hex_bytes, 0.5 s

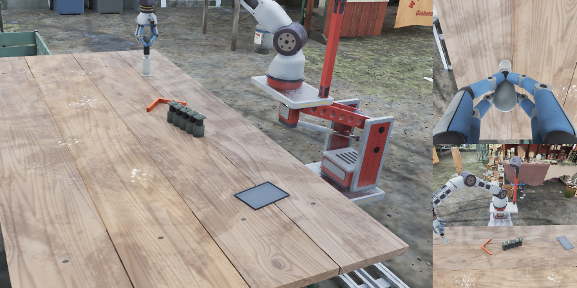R -294 618 2346, 1 100 1, -89 1 -45, 3, tips 20 -8 144, 18 11 145, -18 13 145, -18 -12 146. Base. Camera 1544, 3 44 90, 100 -7 0

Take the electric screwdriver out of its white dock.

8007FA4DB800800800FFF800800800800800800800800800800800800800800800
